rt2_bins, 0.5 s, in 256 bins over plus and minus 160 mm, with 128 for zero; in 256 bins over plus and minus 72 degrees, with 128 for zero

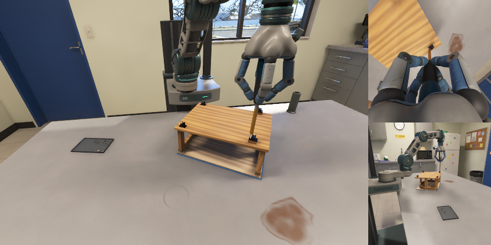R 645 118 284, 0 0 -100, 92 -39 0, 17, tips 0 -18 155, 18 0 155, 0 18 155, -18 0 155. Base. Camera 1024 -125 448, -86 10 -51, 14 99 -4

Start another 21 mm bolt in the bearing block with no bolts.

0 128 128 131 128 128 128 251 128 128 128 128 128 128 128 128 128 128 128 128 128 128 128
